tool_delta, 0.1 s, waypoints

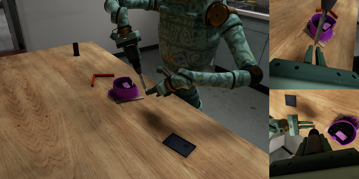R 10 408 955, 35 90 -24, -86 41 29, 37. L 83 554 901, -65 61 45, 57 0 82, 11. Base. Camera 649, 1 52 86, 100 -2 0

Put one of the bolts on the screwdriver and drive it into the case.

R481514473490497500490 L500508488500510500540 B500500500
